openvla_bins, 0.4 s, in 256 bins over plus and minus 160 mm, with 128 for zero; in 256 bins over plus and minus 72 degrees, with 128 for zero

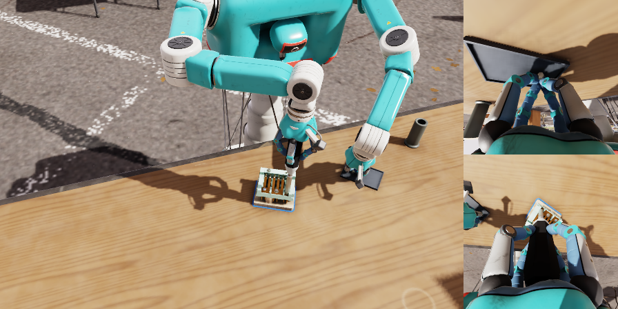R 152 -2 985, 0 70 71, -93 -26 25, 27, tips 0 -20 123, 21 0 123, 0 20 122, -19 0 123. L 370 36 1218, 7 34 94, -82 55 -14, 0, tips 0 6 124, 11 0 123, 0 -7 124, -8 0 125. Base. Camera 922, 1 -69 -72

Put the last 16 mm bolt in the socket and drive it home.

128 128 128 128 128 128 25 128 128 128 128 128 128 128 128 128 128 128 128 128 125 126 128 128 128 0 128 125 125 119 128 124 128 135 123 135 128 124 128 128 128
